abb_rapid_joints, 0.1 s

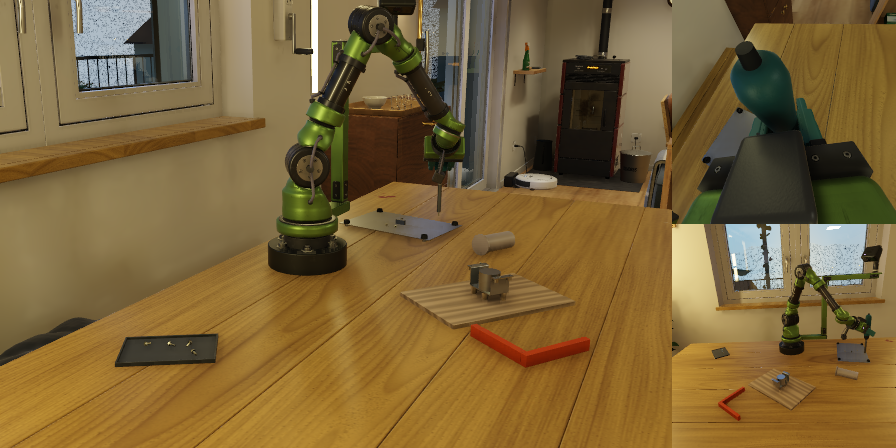R joints -36 20 17 122 -81 -51 62, 146 439 921, -33 78 -52, 92 39 -1, 35. Camera 716 -1305 1244, -43 87 -26, 90 45 1
MoveAbsJ [-36.0,20.3,16.9,121.6,-81.2,-51.1,61.6], vmax, fine, tool0;
g_MoveTo 35.5;

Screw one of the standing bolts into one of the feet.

MoveAbsJ [-35.2,22.0,16.0,119.4,-80.9,-49.7,61.8], vmax, fine, tool0;
g_MoveTo 0.1;
